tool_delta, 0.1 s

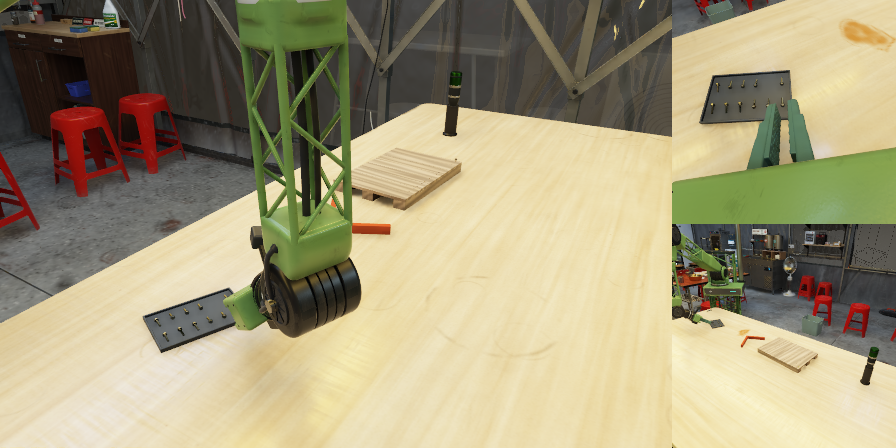R -140 462 651, -47 55 69, 76 -15 63, 12. Base. Camera 506, 0 45 89, 100 0 0

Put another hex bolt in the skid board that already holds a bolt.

R486495508499500500500 B500500500
